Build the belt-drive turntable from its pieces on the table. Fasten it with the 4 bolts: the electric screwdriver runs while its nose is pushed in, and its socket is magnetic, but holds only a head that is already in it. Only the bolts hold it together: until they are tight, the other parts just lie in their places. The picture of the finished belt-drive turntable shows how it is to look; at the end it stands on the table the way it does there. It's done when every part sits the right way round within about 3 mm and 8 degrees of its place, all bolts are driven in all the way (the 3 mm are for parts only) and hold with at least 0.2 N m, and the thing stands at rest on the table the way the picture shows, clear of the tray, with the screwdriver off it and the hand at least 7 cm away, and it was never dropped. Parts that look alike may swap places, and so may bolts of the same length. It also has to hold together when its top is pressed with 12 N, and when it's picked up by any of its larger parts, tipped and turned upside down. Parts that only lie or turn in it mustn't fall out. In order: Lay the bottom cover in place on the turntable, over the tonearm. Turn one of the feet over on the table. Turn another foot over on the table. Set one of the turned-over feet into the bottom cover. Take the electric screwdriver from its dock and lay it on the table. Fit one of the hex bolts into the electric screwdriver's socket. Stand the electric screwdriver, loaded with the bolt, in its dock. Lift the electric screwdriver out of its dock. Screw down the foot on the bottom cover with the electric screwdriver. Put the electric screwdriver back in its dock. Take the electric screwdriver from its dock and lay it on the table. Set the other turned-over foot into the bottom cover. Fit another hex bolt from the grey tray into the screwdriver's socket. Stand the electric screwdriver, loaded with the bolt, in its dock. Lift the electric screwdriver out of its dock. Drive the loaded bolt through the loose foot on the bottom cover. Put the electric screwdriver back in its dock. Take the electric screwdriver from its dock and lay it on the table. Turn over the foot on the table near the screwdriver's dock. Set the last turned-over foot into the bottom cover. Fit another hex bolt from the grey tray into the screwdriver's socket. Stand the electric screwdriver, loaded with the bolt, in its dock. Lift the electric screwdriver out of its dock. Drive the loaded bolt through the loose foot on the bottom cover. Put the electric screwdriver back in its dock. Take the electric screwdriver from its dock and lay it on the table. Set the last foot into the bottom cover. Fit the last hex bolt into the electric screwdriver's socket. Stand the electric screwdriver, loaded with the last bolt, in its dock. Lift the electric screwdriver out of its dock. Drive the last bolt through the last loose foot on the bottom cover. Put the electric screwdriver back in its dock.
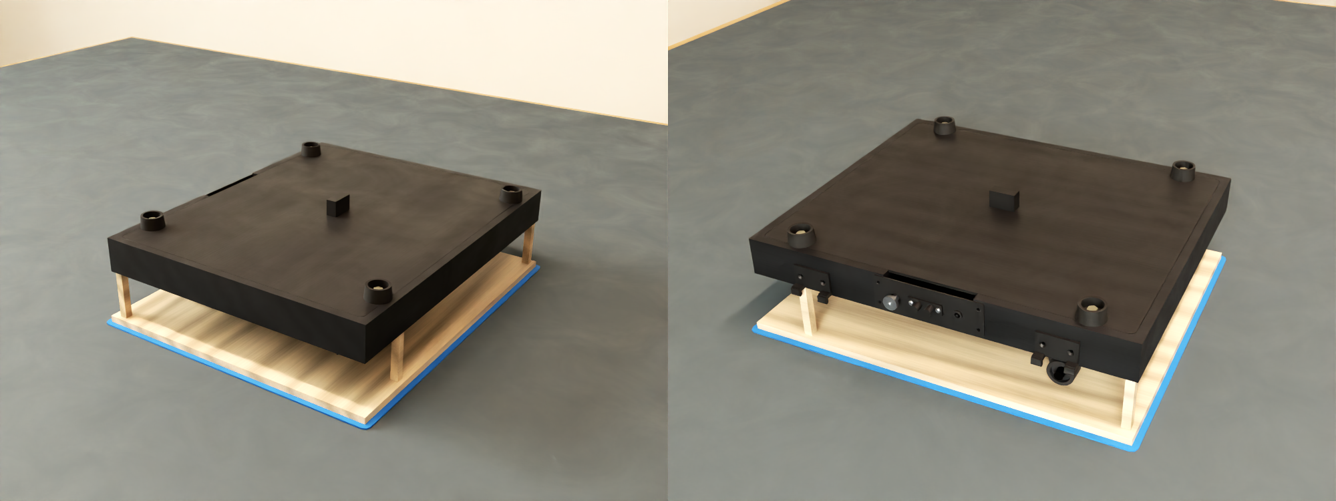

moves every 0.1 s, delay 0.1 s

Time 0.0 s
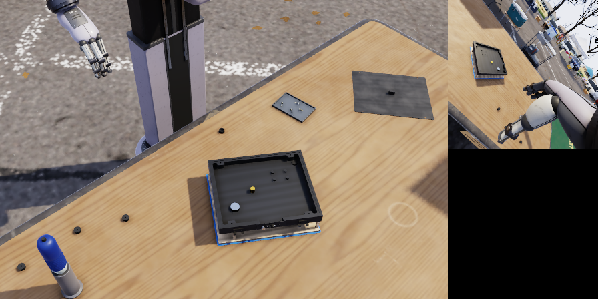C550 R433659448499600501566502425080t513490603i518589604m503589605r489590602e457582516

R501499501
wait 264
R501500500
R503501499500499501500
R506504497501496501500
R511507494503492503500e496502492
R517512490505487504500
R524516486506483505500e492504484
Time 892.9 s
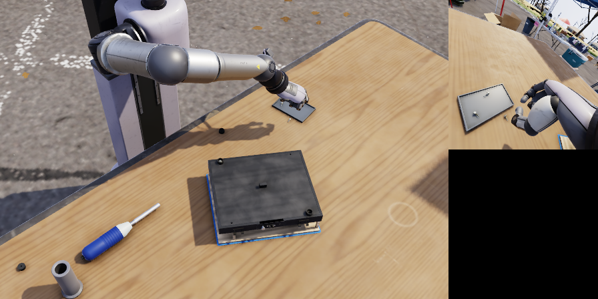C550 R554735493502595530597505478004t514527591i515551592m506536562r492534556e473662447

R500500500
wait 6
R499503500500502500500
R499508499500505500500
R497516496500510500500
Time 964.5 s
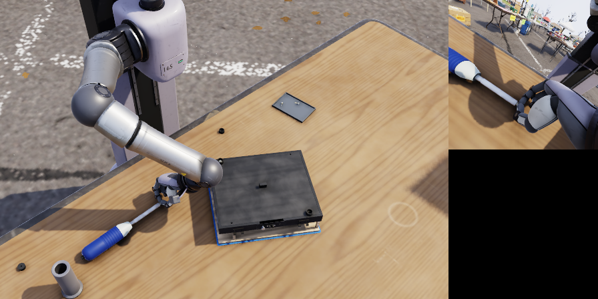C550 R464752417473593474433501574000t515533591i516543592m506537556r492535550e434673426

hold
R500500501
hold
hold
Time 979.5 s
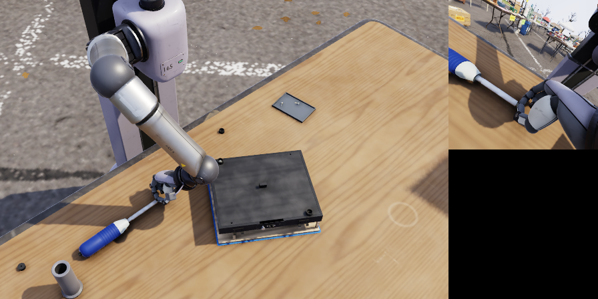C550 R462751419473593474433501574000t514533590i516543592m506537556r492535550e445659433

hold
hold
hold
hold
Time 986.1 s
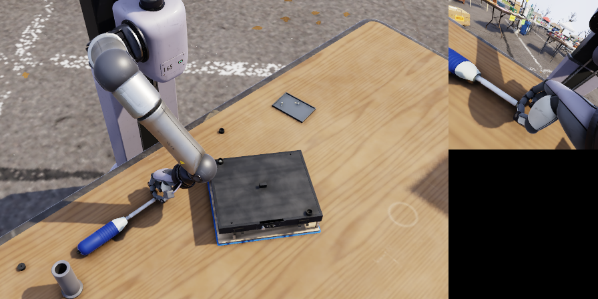C550 R461751420473593474433501574000t515533590i516543591m506537556r492535550e447656435

hold
hold
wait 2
Rt501503499
Re507497504
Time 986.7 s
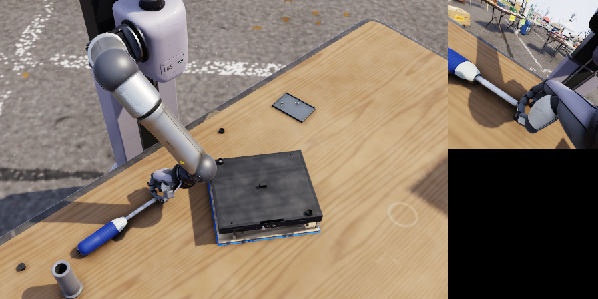C550 R460751420473593474433501574000t514533590i516543591m506537556r492535550e447656435

hold
hold
R500500501
hold
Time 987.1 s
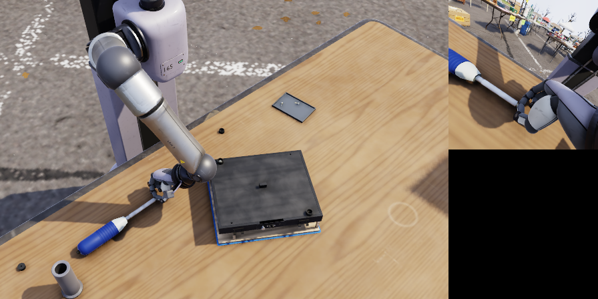C550 R460751420473593474433501574000t515533590i516543591m506537556r492535550e449656436

hold
hold
hold
hold
hold
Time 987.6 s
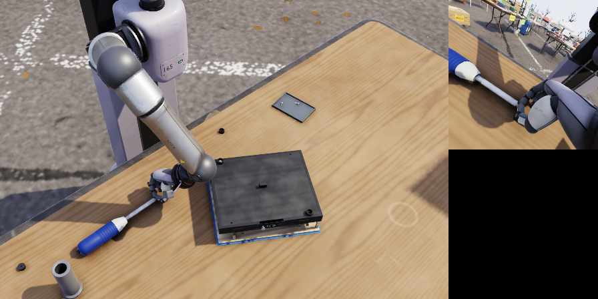C550 R460751420473593474433501574000t515533590i516543591m506537556r492535550e449655436

hold
hold
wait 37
R499499502
hold
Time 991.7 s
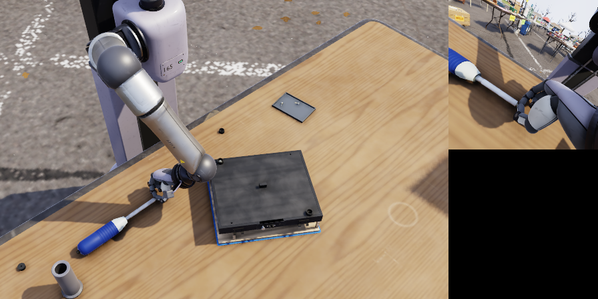C550 R460751421473593474433501574000t515533590i516543591m506537556r492535550e449655436

hold
R499500502
R499500502
hold
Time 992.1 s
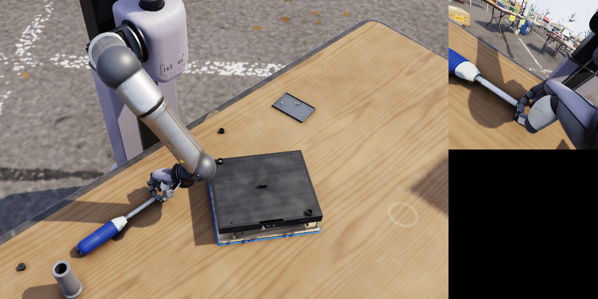C550 R460751421473593474433501574000t515533590i516543591m506537556r492535550e449655436

R498499502
hold
R499499502
R499500502
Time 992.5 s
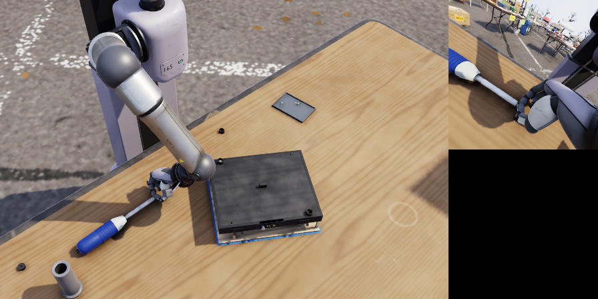C550 R460751421473593474433501574000t515533590i516543591m506537556r492535550e449655437

R499500502
hold
hold
hold
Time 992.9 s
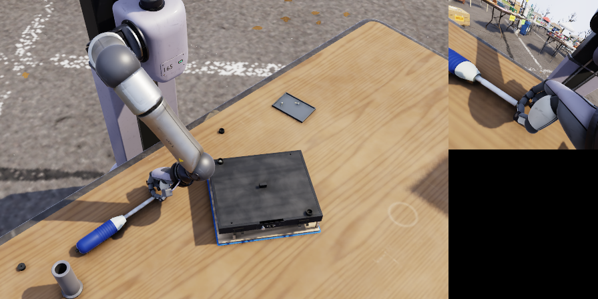C550 R459751422473593474433501574000t515533590i516543591m506537556r492535550e449655437

hold
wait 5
Re504498502
hold
hold
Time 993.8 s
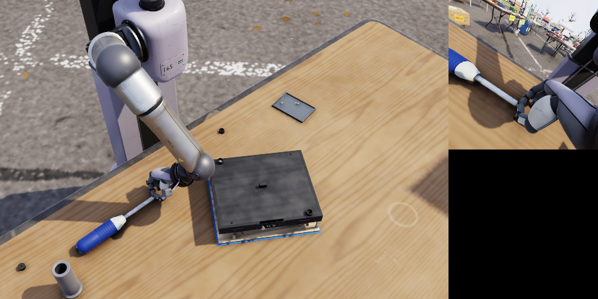C550 R459751422473593475433501574000t515533590i516543591m506537556r492535550e449654437

hold
hold
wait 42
R500499501
R501499501
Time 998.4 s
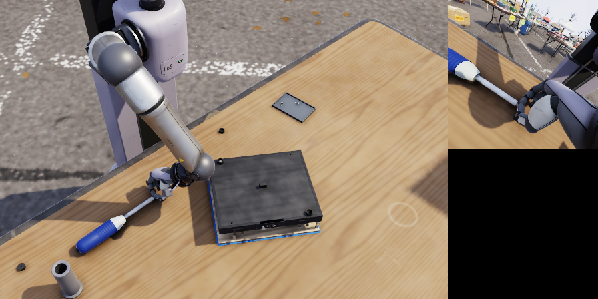C550 R459751422473593474433501574000t515533590i516543591m506537556r492535550e450654437

R501499502
R502500503
R503500504
R504499505
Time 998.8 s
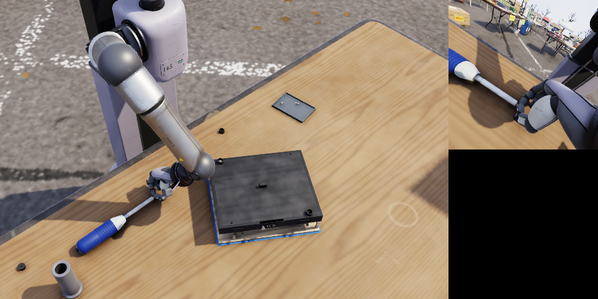C550 R460752422473593474433501574000t515533590i516543591m506537556r492535550e450654437

R505499505
R505498506
R505499505
R504499504
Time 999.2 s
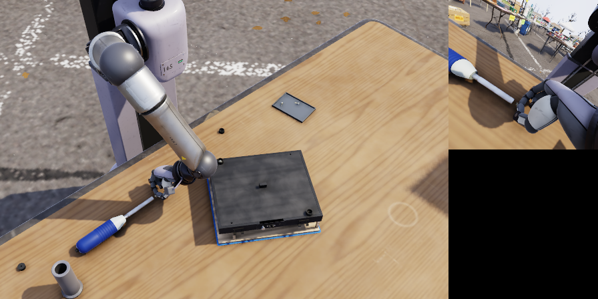C550 R461751423473593475433501574000t515533590i516543591m506537556r492535550e451654438

R503499503
hold
hold
hold
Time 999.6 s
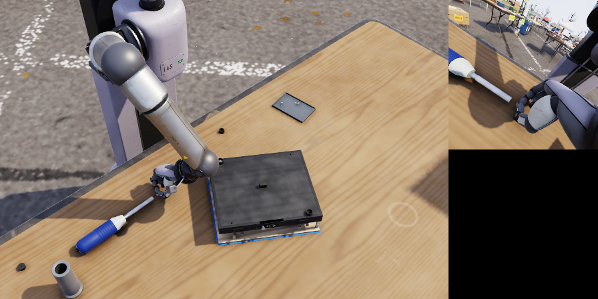C550 R462751424473593475433501574000t515533590i516543591m506537556r492535550e451654438

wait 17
Rt500503498
hold
hold
hold
hold
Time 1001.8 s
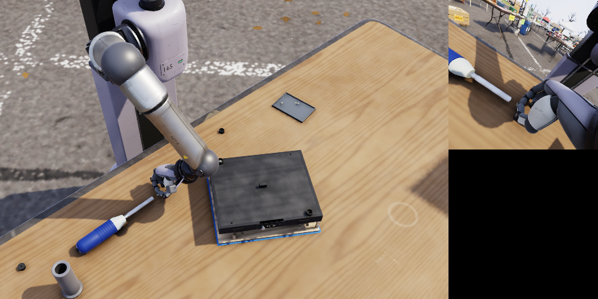C550 R462751424473593475433501574000t515533590i516543591m506537556r492535550e451654438

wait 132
R501499501
R503496503
R505493505
R507491507
R507491507
R505493506
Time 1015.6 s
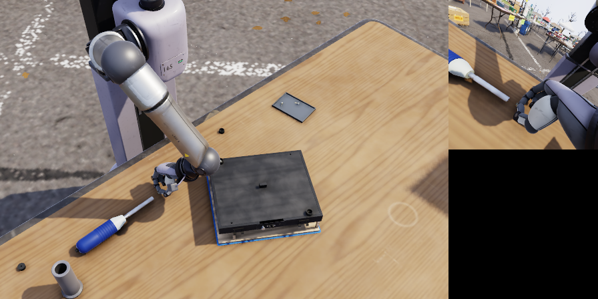C550 R463750425473593474433501574000t515533590i516543591m506537556r492535550e451653439

hold
hold
hold
hold
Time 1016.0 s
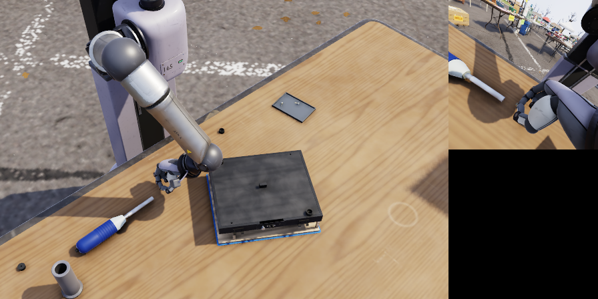C550 R464748426473593474433501574000t515533590i516543591m506537556r492535550e451652439

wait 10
R503501503500500499500
R507503506500499497500
R512506509501498495500
R515508512501498494500
R515510511501498494500
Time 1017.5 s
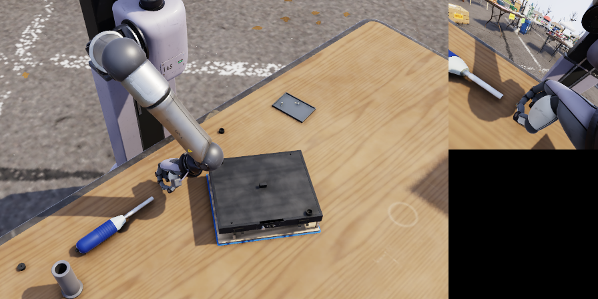C550 R466750427476594475432503574000t515533590i516543591m506537556r492535550e452653439

R512512508
R507512505501499497500
R504511503
R502508502
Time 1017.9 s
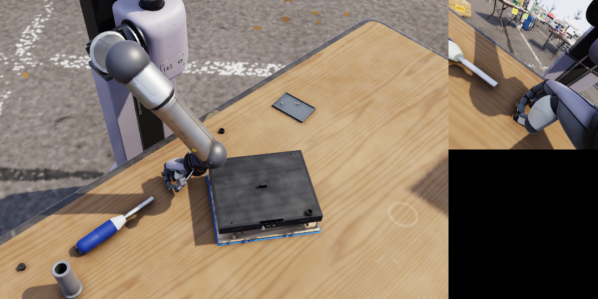C550 R470753430481595475432505573000t515533590i516543591m506537556r492535550e454655439

hold
hold
hold
hold
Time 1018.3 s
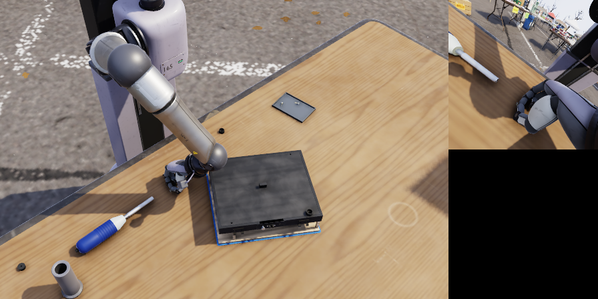C550 R470755430481595476431505573000t515533590i516543591m506537556r492535550e454656438

hold
hold
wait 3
Rt500502499i500498499
Rt501500500i500499500
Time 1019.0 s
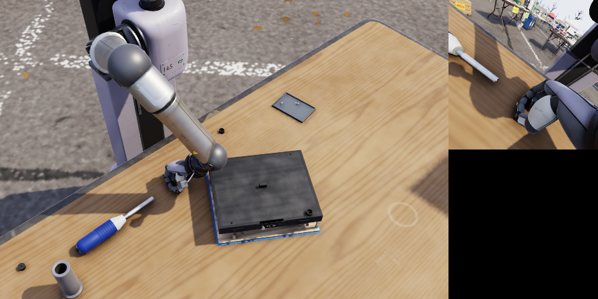C550 R470755430481595476431505573000t515533590i516543591m506537556r492535550e454656438

Rt500498500i500502500
Rt500497500i500503500
Rt499495500i499506500
Rt500496500i499507500m500499503r500499503
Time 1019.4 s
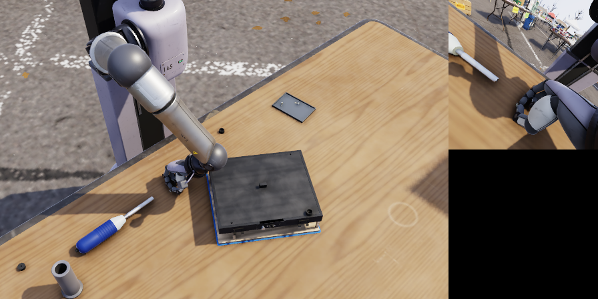C550 R470755430481595476431505573000t514530590i516546591m506537556r492535550e454656438

R500499501i499505500m500500505r500499504
Rr500499504
Rm499500504r500500503
Rm499500502
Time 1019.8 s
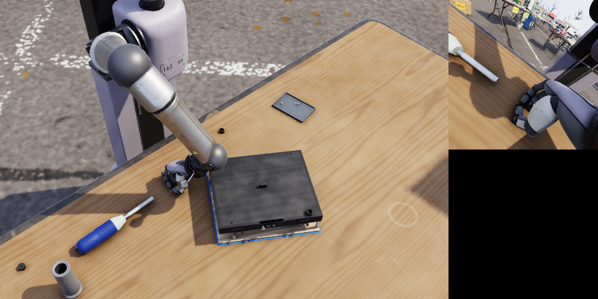C550 R470755430481595476431505573004t515527590i515552592m505537561r492534555e454656438

R500498501
R500496501m500500501
R500492501
R500488501
R500484501
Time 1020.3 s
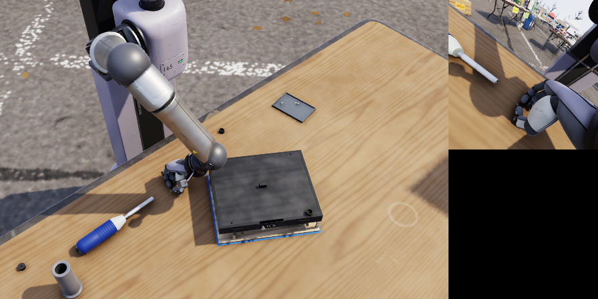C550 R470753430481595476431505573004t515527590i515552592m505536562r492534555e453654439

R499480501
R499480501
hold
hold
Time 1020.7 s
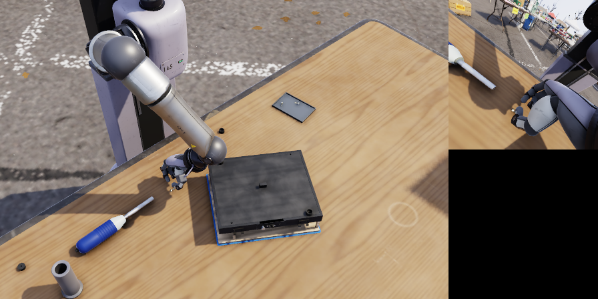C550 R469748430482595476431505573004t515527590i515552592m505536562r492534555e451651440

hold
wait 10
R501499502
R503499504
R506500508
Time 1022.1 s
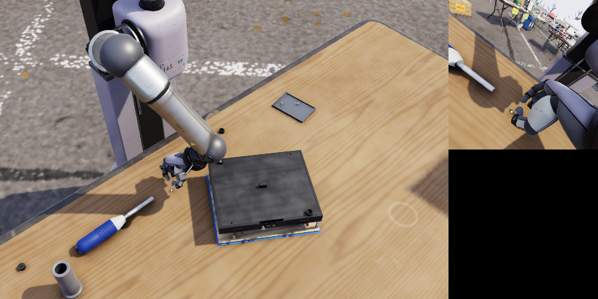C550 R469747430481595476431505573004t515527590i515552592m505536562r492534555e451651440

R508500510
R509501510
R507500507
hold
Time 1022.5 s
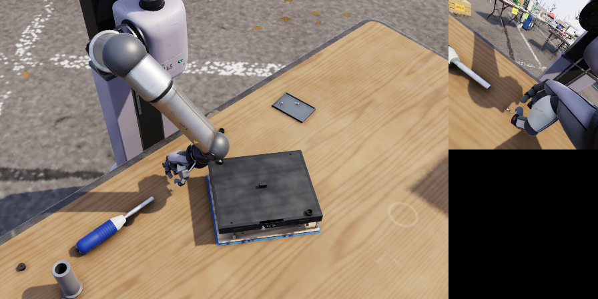C550 R472748433481595476431505573004t515527590i515552592m505536562r492534555e453651441

hold
hold
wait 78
R500500501
R498504498
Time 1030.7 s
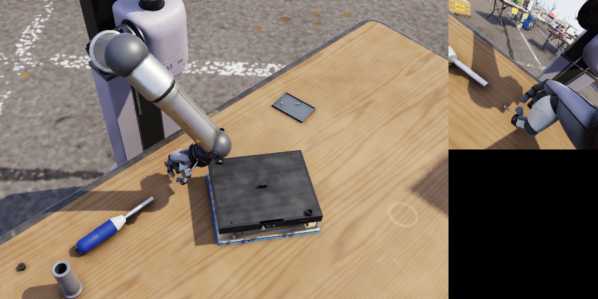C550 R472748433481595476431505573004t515527590i515552592m505536562r492534555e453651441

R497508495
R495513492
R495516491499500500500
R496516493
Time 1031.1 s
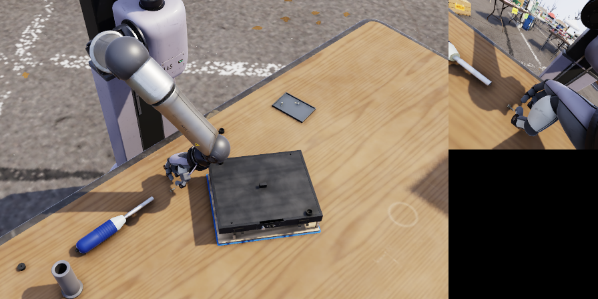C550 R471751431481595476431505573004t515527590i515552592m505536562r492534555e453653440

R497514496
R498511498
R499508500
R500505500
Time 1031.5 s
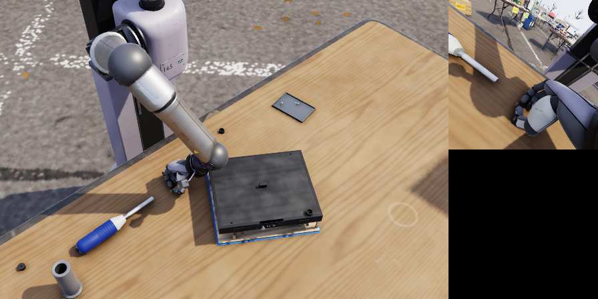C550 R470755430481595475431505573004t515527590i515552592m505536562r492534555e454656438

hold
hold
R500500501
hold
hold
hold
Ri500500501
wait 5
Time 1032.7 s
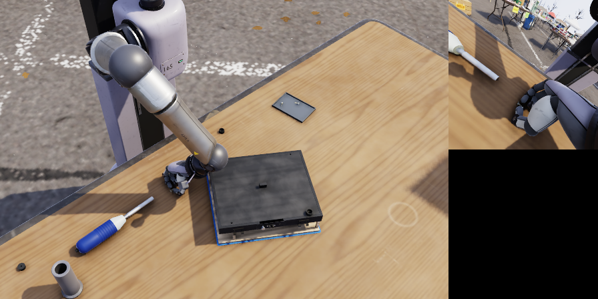C550 R470755430481595475431505573004t515527590i515551592m505536562r492534555e455656438

hold
hold
hold
hold
hold
hold
hold
hold
hold
hold
hold
hold
Ri499501500
hold
Ri499501501
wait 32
Ri499501500
Ri499500500
Rt500505500i501495500
hold
hold
Rt500503500i500495500
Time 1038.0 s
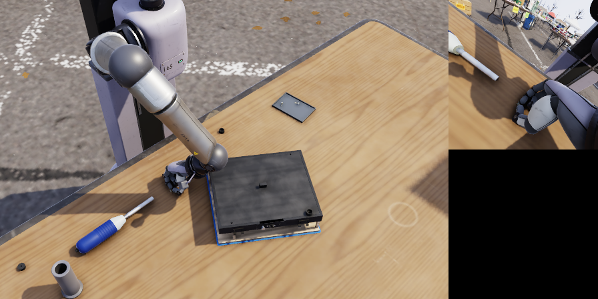C550 R470756430481595475431505573000t515532590i516547592m505536562r492534555e455656438

Rt500503500i500495500
Rt500503500
Rt500499500i500499500
Rt500502498i500498498m500500499r500500499
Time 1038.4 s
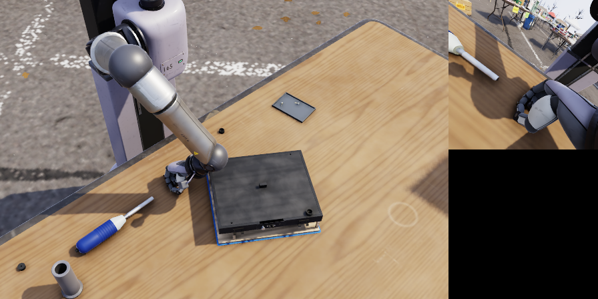C550 R470755430481595475431506573000t515533591i516544592m505536562r492534555e455656438

Ri501497498m500500497r500500497
Rt501503498
Rm500500497
R500498501m500500497r500500498
R500497500t500503499r500500498
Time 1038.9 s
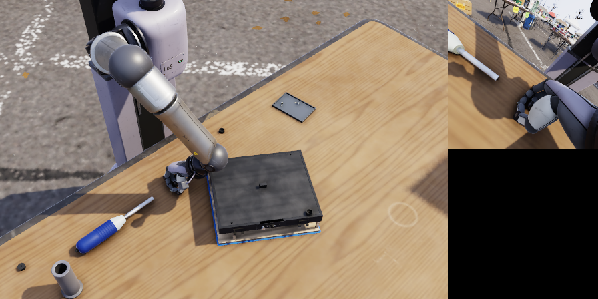C550 R470756430481595475431506573000t515533590i516544592m505537559r492534552e455656438

R500495500m500500498
R500492500r500501499
R501489501r500501499
R501485501i500497498
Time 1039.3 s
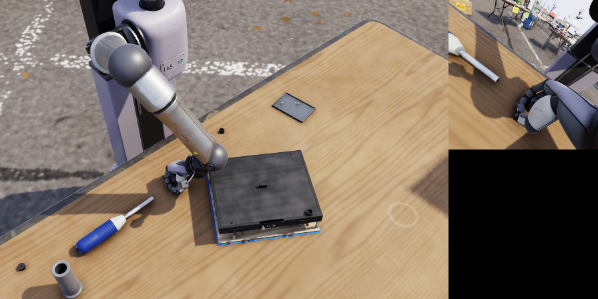C550 R470754429481595475431506573000t515533590i516544592m505537556r492535550e454655439

R501480501
R501475501
R501470502
R501474502
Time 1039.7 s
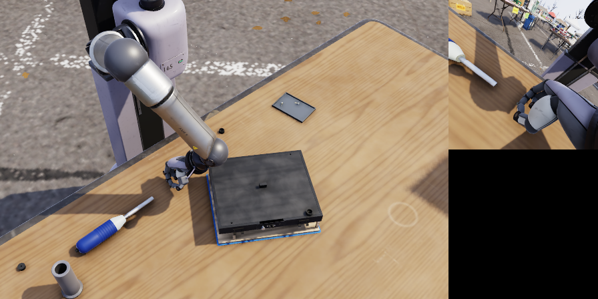C550 R471748429481595475431506573000t515533590i516544592m505537556r492535550e451651440

R500482502
hold
hold
hold
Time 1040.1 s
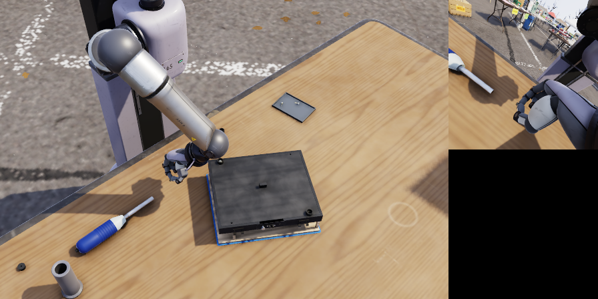C550 R471743430481595475431506573000t515533590i516544592m505537556r492535550e450648441

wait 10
R499500499500500501500
R495502497500501502500
R489505493499501504500
R484508490499501505500
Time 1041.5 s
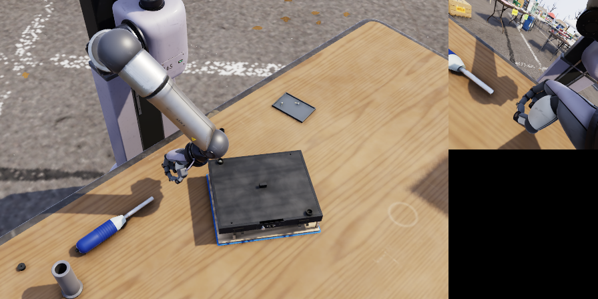C550 R470743429480595475432505573000t515533590i516544592m505537556r492535550e450649441

R482509489499501506500
R484507490499501505500
R488505493499501504500
R493502496
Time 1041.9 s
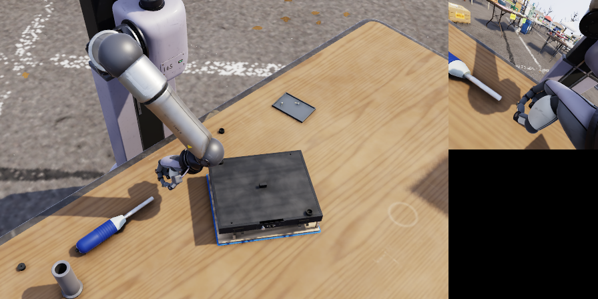C550 R465746426475593475432502574000t515533590i516544592m505537556r492535550e450651440

hold
R499500500500500501500
hold
Rt501502499
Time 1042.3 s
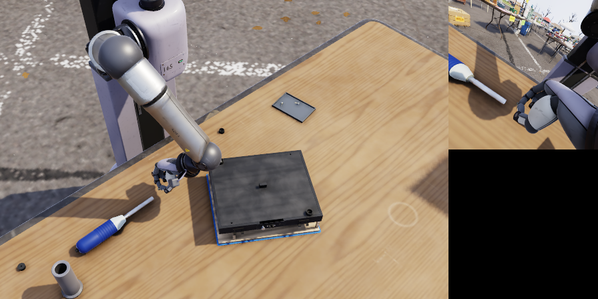C550 R463746425473593474433501574000t515533590i516544592m505537556r492535550e450651439

hold
R500499501
hold
hold
